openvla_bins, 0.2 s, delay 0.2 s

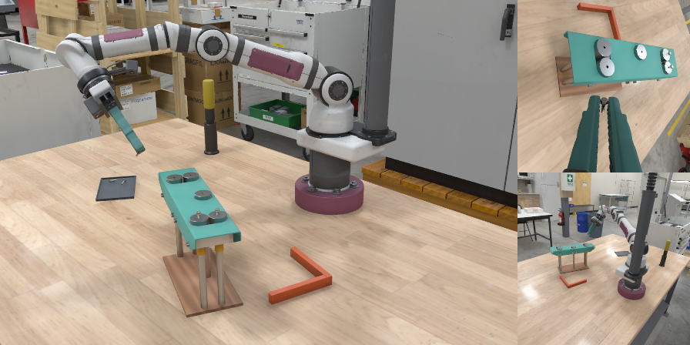R -239 -53 1151, 57 80 -17, 5 -24 -97, 8. Camera 600, -2 -93 -36

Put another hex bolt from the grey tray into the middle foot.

152 136 107 151 153 102 1
